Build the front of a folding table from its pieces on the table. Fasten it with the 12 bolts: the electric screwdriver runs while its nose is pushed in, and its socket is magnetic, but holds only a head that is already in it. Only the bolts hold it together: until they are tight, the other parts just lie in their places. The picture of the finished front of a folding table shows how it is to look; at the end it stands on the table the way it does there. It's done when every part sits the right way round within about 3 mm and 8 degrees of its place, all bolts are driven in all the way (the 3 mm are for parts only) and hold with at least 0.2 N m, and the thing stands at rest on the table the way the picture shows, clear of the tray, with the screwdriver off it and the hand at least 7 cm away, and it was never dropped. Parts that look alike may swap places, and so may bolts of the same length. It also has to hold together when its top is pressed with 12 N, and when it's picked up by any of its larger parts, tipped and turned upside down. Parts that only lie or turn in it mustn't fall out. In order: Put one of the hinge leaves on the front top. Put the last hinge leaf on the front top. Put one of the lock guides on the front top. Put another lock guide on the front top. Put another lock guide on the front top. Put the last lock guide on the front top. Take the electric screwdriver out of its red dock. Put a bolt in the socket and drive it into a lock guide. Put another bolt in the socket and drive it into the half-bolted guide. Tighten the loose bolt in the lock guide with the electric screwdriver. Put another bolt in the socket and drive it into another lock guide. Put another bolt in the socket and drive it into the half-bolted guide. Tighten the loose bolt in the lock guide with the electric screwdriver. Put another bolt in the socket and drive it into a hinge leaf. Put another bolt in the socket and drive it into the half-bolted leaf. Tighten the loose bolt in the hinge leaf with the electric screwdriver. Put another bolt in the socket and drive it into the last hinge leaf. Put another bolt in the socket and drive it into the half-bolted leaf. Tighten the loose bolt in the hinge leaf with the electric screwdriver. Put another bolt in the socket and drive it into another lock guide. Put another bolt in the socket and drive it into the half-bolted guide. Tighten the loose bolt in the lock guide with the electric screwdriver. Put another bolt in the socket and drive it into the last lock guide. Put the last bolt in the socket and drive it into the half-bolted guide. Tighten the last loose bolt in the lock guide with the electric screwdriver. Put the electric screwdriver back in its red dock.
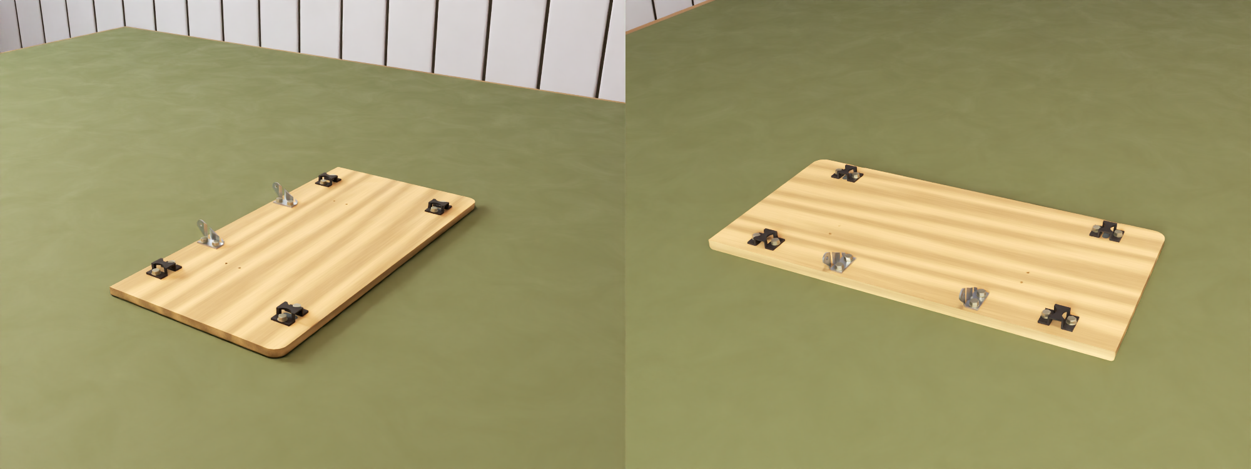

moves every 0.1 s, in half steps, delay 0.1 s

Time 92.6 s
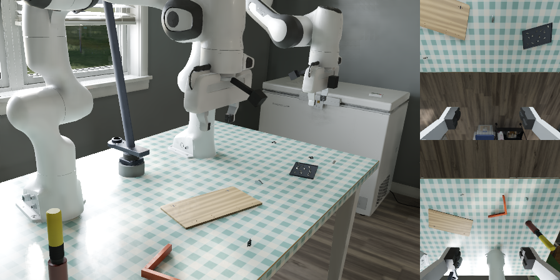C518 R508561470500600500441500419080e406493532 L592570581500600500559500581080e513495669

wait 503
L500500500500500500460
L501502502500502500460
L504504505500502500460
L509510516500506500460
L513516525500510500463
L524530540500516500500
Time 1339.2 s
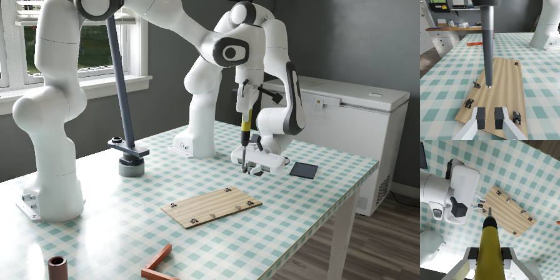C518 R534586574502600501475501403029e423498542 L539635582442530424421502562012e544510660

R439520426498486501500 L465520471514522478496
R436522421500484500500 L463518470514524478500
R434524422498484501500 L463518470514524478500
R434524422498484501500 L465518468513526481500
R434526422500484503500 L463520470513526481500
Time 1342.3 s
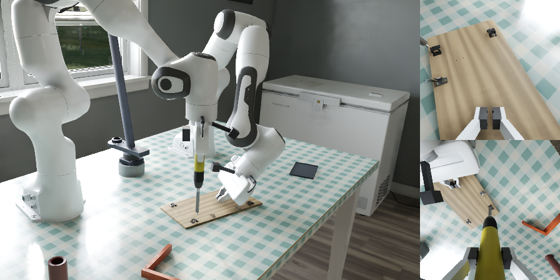C518 R499604531502600500506500400029e398492545 L516652562435574483476501597006e532518635

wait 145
R500500500
R500510500
R499520498e513500483
R497524500
R500516500
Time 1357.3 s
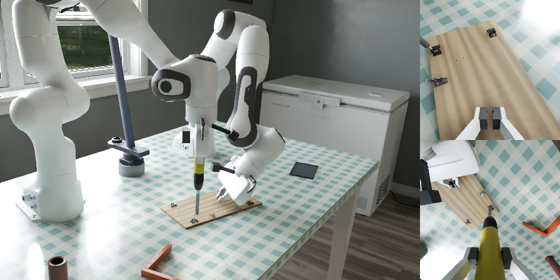C518 R499607531502600500507500400029e399492543 L516652562435574483476501597006e532518635

R500506500
hold
hold
hold
hold
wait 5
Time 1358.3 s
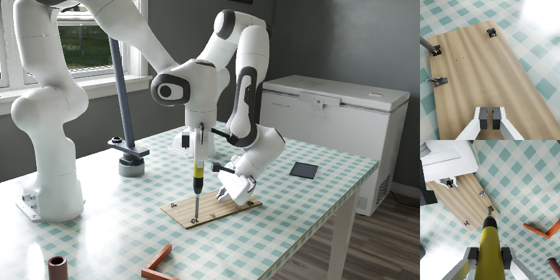C518 R499609531502600500507500400029e401492542 L516652562435574483476501597006e532518635

hold
hold
hold
hold
hold
R500498503
R499498506497500500500
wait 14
R500500500
R500506500
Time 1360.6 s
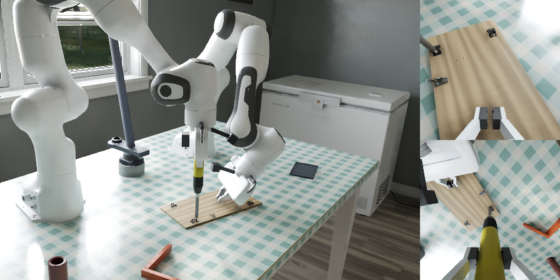C518 R499609532502600499507499400029e400492543 L516652562435574483476501597006e532518635

R500508500
hold
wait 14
R500500500
R500496500
R500492500
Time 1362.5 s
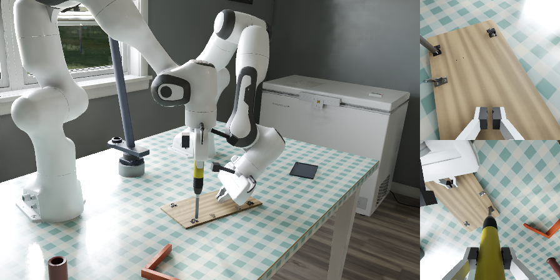C518 R499610532502600499507499400029e401492542 L516652562435574483476501597006e532518635

R500486500
R499482498
R499480498
R500482500
R501484502
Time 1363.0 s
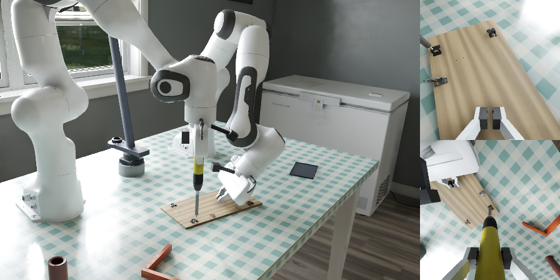C518 R499606531502600499507499400029e398492543 L516652562435574483476501597006e532518635

R501486502
hold
R500496500
hold
hold
hold
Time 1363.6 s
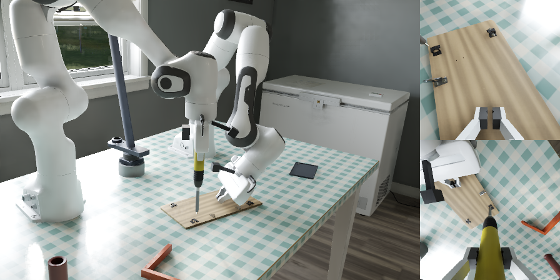C518 R499604532502600499507499400029e397492544 L516652562435574483476501597006e532518635

hold
hold
hold
hold
hold
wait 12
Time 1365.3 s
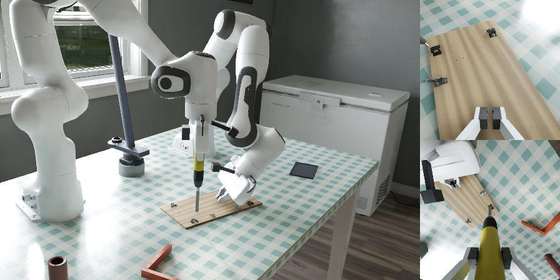C518 R499604532502600499507499400029e397492544 L516652562435574483476501597006e532518635

hold
hold
hold
hold
hold
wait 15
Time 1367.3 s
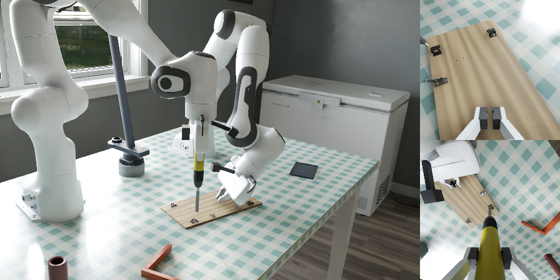C518 R499604532502600499507499400029e397492544 L516652562435574483476501597006e532518635

hold
hold
hold
hold
hold
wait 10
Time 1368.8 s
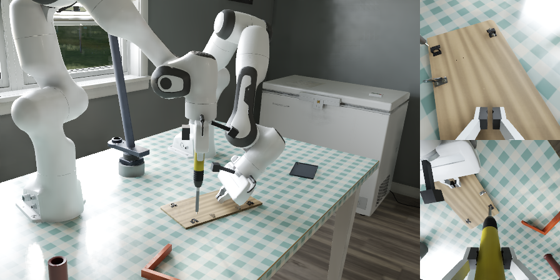C518 R499604532502600499507499400029e397492544 L516652562435574483476501597006e532518635

hold
hold
hold
hold
hold
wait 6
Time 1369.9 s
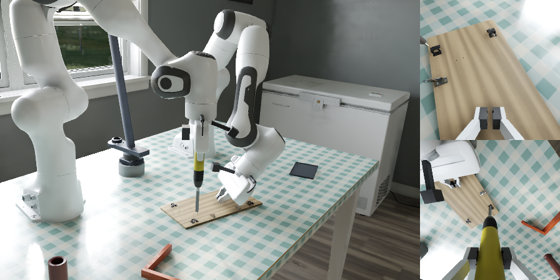C518 R499604532502600499507499400029e397492544 L516652562435574483476501597006e532518635

hold
hold
hold
hold
hold
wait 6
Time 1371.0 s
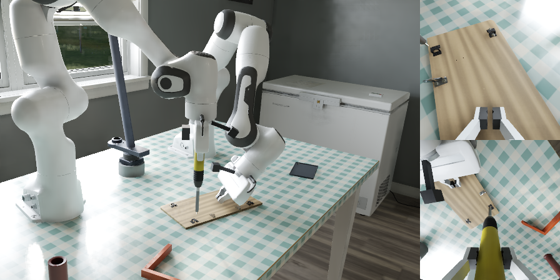C518 R499604532502600499507499400029e397492544 L516652562435574483476501597006e532518635

hold
hold
hold
hold
hold
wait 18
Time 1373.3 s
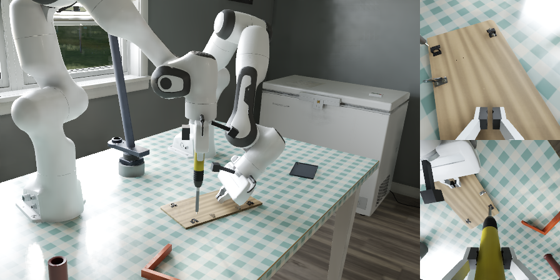C518 R499604532502600499507499400029e397492544 L516652562435574483476501597006e532518635

hold
hold
hold
hold
hold
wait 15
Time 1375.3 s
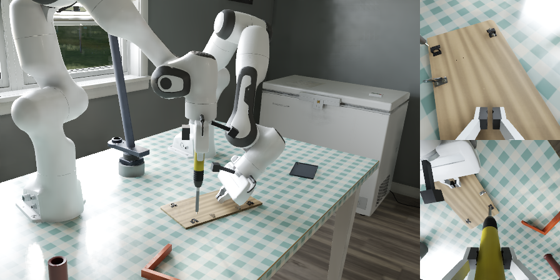C518 R499604532502600499507499400029e397492544 L516652562435574483476501597006e532518635

hold
hold
hold
hold
hold
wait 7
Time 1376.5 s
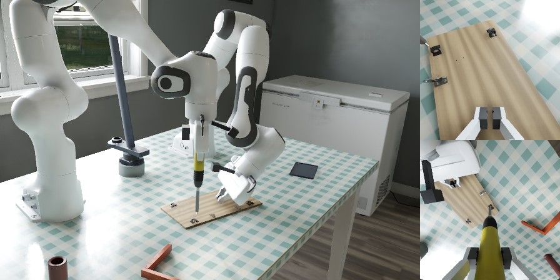C518 R499604532502600499507499400029e397492544 L516652562435574483476501597006e532518635

hold
hold
hold
hold
hold
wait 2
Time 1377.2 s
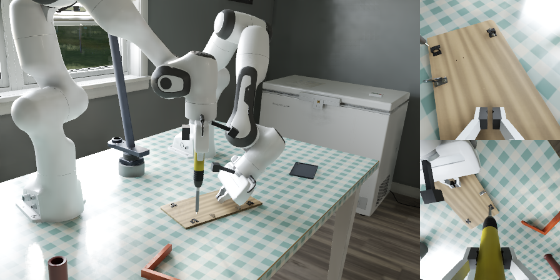C518 R499604532502600499507499400029e397492544 L516652562435574483476501597006e532518635

hold
hold
hold
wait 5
R500500500
R500510497
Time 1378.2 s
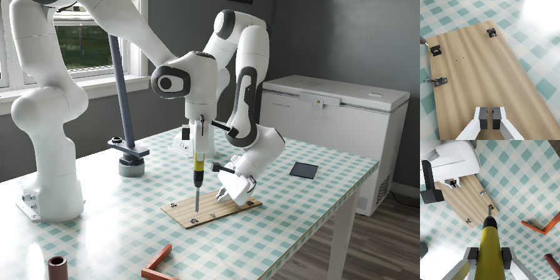C518 R499604532502600499507499400029e397492544 L516652562435574483476501597006e532518635

R500524497503500500500
R500530497
R500518497
hold
hold
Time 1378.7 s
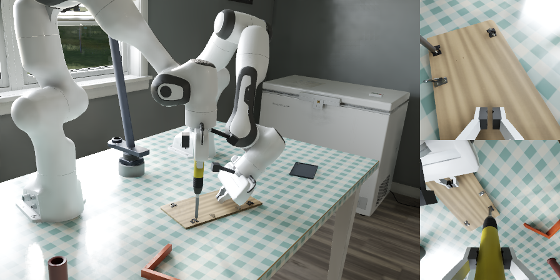C518 R499609531502600500507500400029e401492542 L516652562435574483476501597006e532518635

hold
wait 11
R500498503
R499498506497500500500
hold
hold
